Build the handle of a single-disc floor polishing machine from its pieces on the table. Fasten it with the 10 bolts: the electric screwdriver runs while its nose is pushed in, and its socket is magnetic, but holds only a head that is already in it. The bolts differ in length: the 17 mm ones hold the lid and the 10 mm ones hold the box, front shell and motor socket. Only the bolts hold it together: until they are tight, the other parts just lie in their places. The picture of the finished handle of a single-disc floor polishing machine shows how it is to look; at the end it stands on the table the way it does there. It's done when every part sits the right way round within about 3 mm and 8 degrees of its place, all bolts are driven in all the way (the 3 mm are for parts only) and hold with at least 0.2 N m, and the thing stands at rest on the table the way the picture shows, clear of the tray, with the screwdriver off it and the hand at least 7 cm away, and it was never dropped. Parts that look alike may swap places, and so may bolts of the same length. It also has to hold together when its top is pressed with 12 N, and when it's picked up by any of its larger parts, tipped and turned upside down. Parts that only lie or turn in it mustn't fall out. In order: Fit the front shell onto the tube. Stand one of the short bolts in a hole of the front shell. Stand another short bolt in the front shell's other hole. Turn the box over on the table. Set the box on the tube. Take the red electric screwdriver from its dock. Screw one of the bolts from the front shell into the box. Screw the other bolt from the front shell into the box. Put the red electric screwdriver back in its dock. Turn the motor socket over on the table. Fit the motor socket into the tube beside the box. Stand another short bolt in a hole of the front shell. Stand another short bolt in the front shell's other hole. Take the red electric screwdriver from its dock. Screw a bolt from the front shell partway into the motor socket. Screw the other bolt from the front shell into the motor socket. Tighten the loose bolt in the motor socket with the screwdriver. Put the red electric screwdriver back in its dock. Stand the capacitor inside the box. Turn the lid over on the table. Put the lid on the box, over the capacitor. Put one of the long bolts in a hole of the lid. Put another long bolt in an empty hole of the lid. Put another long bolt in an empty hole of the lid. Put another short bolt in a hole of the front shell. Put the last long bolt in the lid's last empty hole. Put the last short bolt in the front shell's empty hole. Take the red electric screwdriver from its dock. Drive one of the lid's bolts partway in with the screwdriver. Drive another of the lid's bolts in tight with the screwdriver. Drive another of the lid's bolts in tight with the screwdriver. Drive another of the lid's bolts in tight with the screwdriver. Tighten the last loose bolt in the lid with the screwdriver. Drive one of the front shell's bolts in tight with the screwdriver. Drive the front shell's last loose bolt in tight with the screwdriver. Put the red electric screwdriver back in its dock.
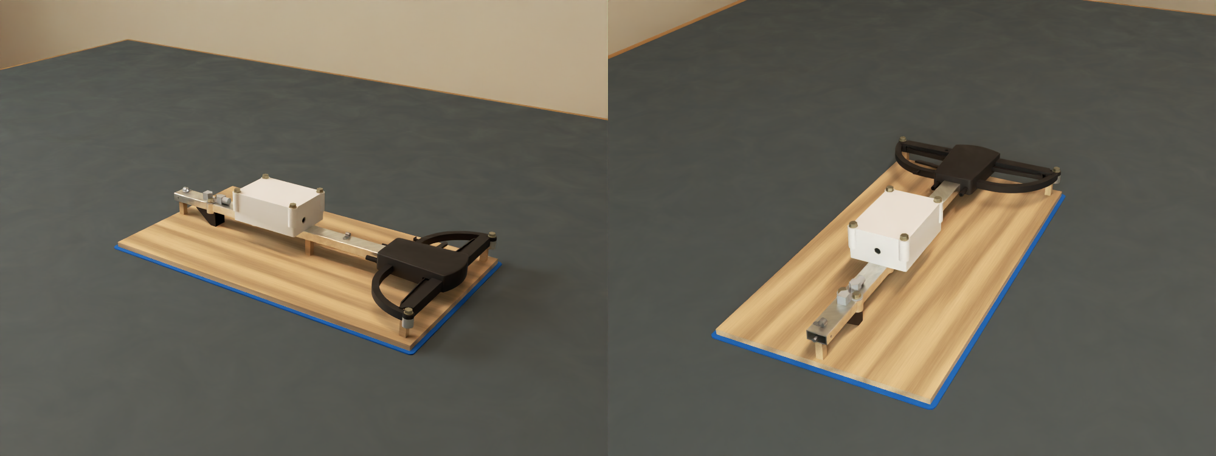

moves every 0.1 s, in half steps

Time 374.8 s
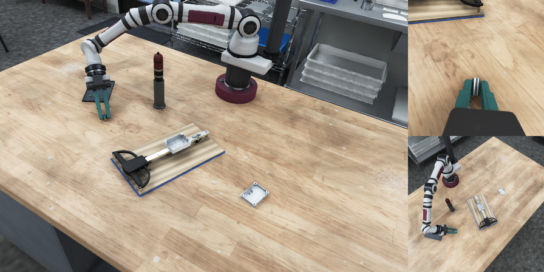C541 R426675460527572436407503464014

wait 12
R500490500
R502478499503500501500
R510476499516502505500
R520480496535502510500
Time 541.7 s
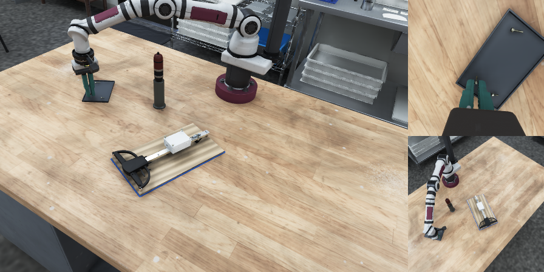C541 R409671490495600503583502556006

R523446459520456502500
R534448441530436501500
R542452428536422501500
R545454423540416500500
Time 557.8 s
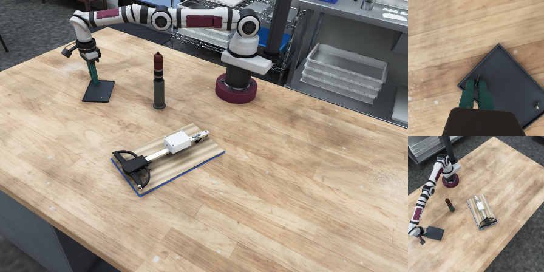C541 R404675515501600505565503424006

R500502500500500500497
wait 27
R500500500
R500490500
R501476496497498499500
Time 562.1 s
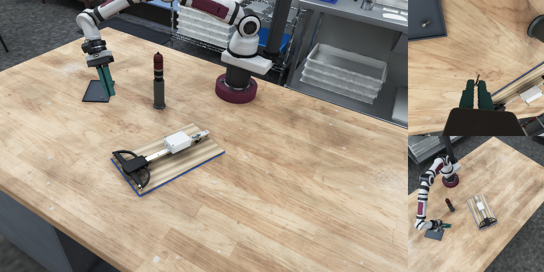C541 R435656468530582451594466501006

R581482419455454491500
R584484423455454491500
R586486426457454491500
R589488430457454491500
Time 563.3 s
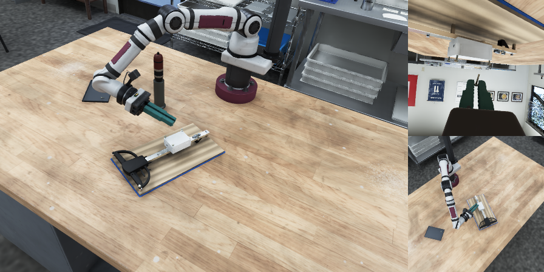C541 R493649431590525463537503593006

R569512474473474494500
R550522484482482495500
R525526494491490499500
R508524498
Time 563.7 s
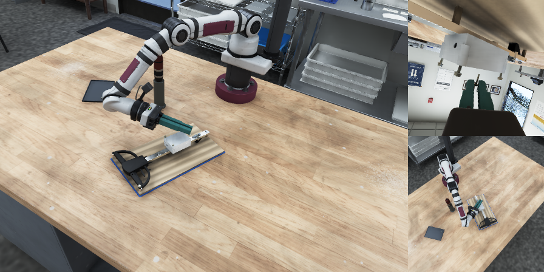C541 R504652427595518474524516596006

R500514500
hold
hold
R500500500
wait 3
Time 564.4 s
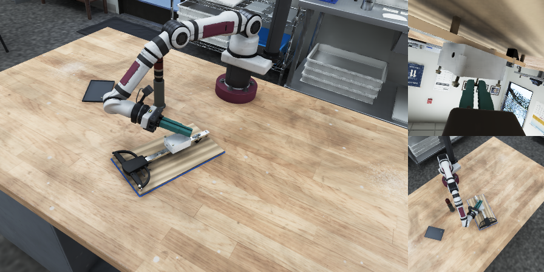C541 R504654427595518474524516596006

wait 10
R499502498
hold
R499504498
R498504501
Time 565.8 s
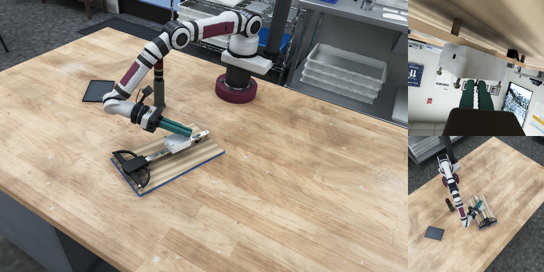C541 R504655427595518474523516596006

R498504501
R500504500
R500506500
R500506500
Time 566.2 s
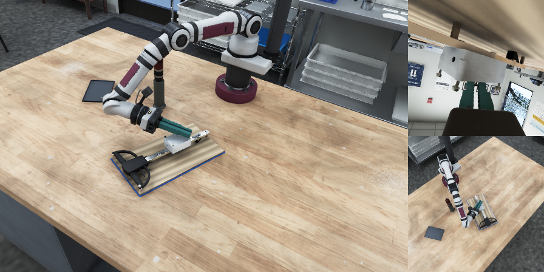C541 R503655427595518474524516596006

hold
hold
hold
hold
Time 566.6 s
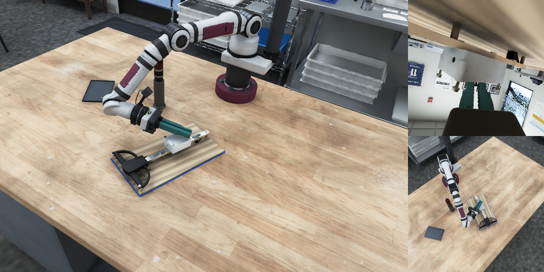C541 R503655427595517474524516596006

hold
hold
hold
hold
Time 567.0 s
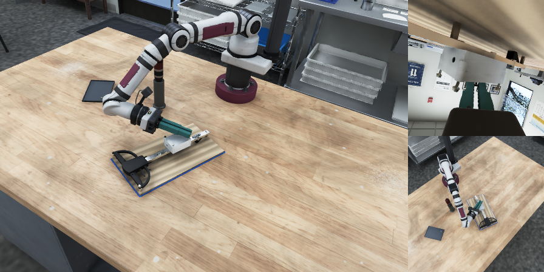C541 R503655427595517474524516596006

R500504500
R500502500
hold
hold
R500504500
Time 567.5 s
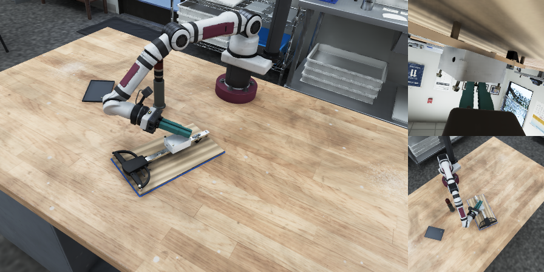C541 R503655427595518474524516596006

R502506499
hold
R500506500
hold
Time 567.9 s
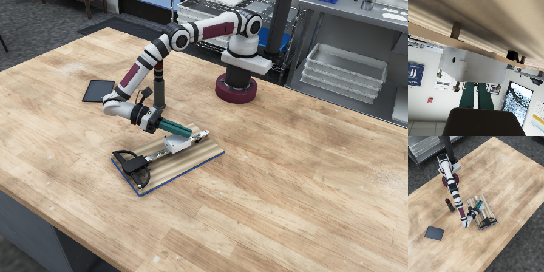C541 R504655427595517474524516596006

hold
hold
hold
hold
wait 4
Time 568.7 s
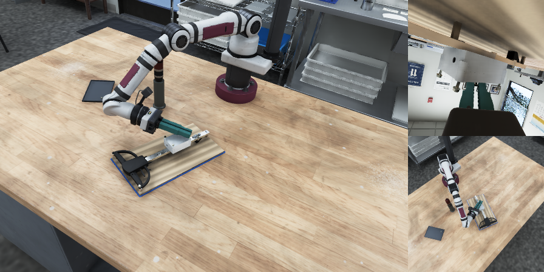C541 R504655427595517474524516596006

hold
hold
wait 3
R501504502
R503502501
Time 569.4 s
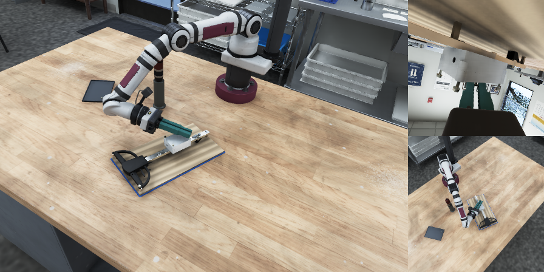C541 R504655427595517474524516596006

hold
hold
R500502500
R500504500
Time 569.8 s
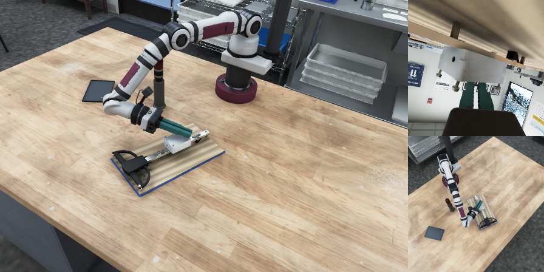C541 R504655427595518474524516596006

hold
R500506500
hold
hold
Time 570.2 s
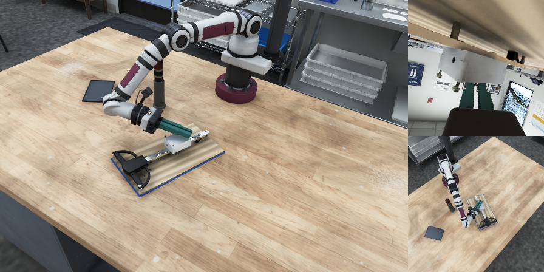C541 R504655427595517474524516596006

hold
hold
hold
hold
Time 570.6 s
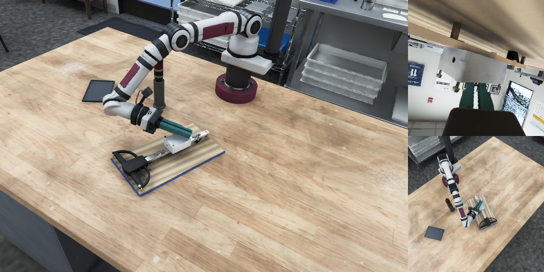C541 R504655427595517474524516596006

hold
hold
hold
hold
hold
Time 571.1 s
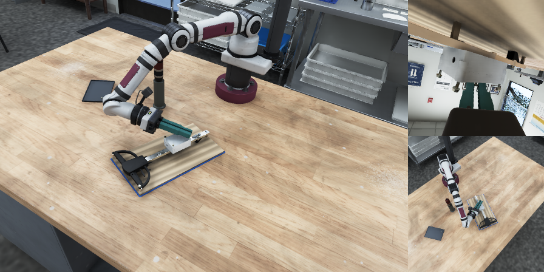C541 R504655427595517474524516596006

hold
hold
hold
R502504499
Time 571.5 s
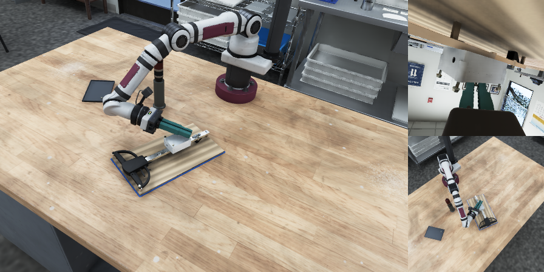C541 R504655427595517474524516596006

R502502499
hold
R500500500
R500502500
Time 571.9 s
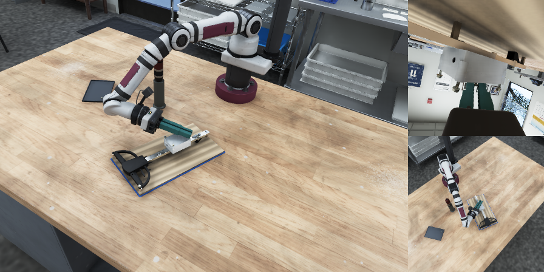C541 R504655427595518474524516596006

hold
R500504500
hold
R500502500
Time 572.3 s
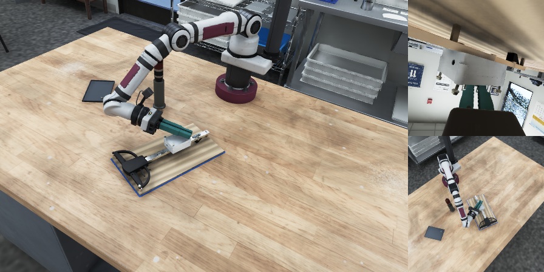C541 R504656427595518474523516596006

hold
hold
hold
hold
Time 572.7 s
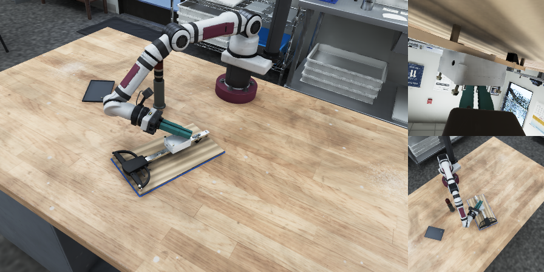C541 R504656427595518474524516596006

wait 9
R500502500
R500504500
R500506500
R498506501
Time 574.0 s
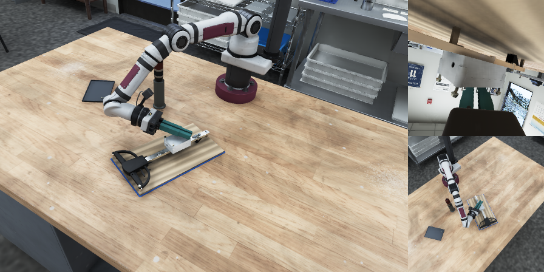C541 R504657427595518474523516596006

hold
hold
hold
hold
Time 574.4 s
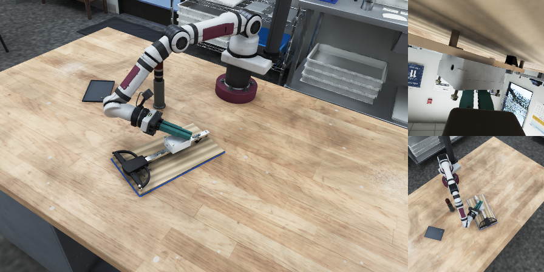C541 R504657427595518474524516596006

hold
hold
hold
hold
